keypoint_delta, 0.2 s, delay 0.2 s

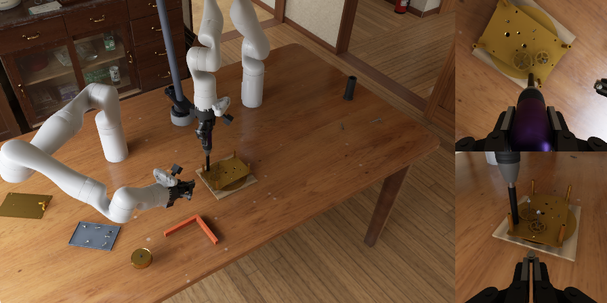R -135 1107 992, 54 49 69, 79 0 -61, 3. L -73 997 1125, -1 100 -1, -37 -2 -93, 33. Camera 1194, 0 69 72, 100 0 0

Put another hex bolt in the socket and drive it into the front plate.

R500500500504500497497500503 L498502497513500534489499472
